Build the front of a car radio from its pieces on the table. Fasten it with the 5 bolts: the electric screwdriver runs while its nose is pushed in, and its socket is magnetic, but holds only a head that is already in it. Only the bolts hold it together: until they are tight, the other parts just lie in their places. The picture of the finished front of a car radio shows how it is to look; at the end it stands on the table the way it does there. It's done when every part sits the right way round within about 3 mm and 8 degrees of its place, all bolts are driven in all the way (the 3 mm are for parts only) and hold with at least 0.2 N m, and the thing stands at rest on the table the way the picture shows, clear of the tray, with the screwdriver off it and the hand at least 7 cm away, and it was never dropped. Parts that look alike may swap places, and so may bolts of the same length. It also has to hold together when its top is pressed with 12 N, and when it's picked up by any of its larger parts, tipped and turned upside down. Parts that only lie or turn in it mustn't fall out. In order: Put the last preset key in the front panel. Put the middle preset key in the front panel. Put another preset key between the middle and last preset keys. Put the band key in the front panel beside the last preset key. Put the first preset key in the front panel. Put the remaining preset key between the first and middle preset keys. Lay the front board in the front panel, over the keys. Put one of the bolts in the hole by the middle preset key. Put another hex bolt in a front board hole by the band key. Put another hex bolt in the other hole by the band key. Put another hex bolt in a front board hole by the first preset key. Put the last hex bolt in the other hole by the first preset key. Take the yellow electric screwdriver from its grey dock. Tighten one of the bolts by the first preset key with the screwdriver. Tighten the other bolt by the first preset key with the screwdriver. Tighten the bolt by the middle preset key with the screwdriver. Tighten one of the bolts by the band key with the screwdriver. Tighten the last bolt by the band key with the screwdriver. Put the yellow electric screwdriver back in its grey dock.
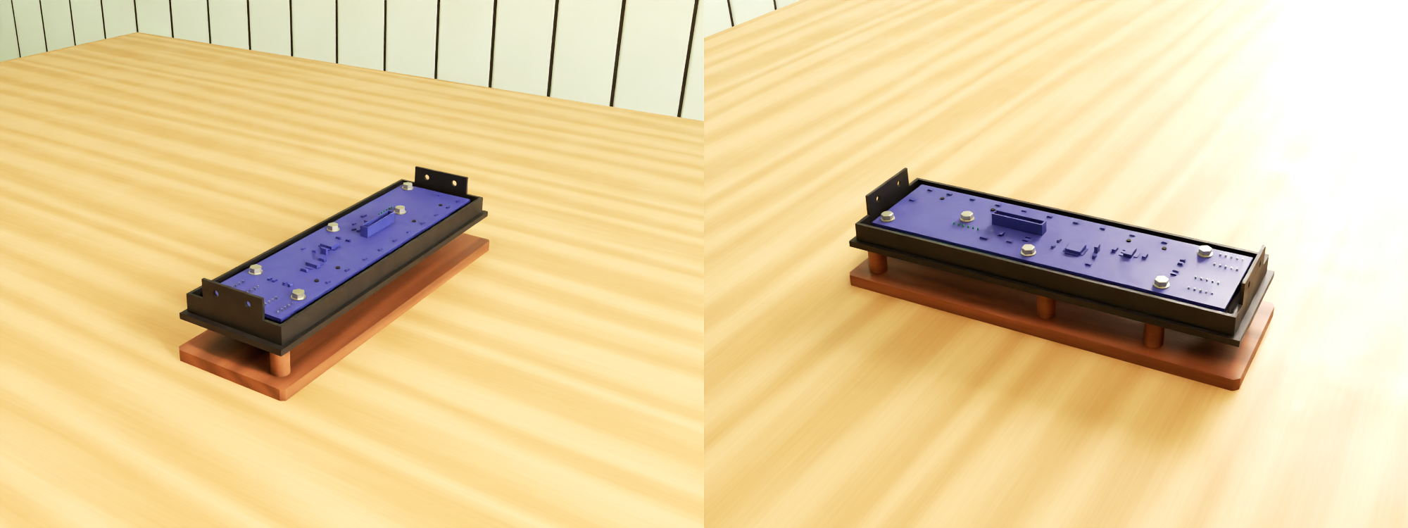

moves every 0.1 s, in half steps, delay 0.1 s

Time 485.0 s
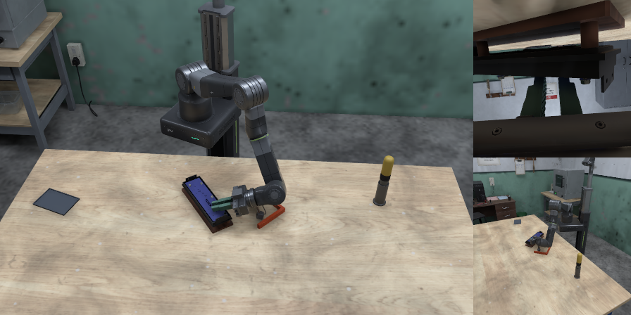C540 R476826574404528500500500400014e511736624

hold
hold
hold
hold
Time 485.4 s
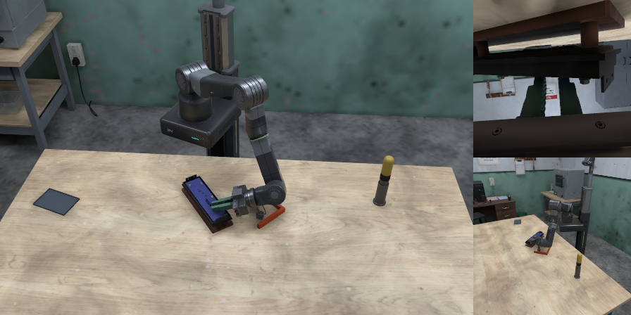C540 R476826574404528500500500400014e511736624

hold
hold
hold
hold
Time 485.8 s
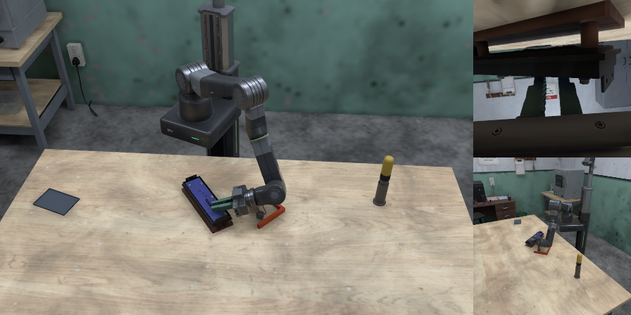C540 R476826574404528500500500400014e511736624

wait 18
R500498503
R500490503
R500480503
R500464503
R500448503
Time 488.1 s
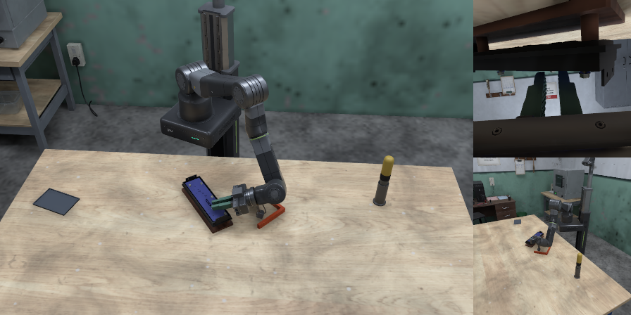C540 R476824574404528500500500400014e511734624

R500440503
R500440503
R500460503
R500484503
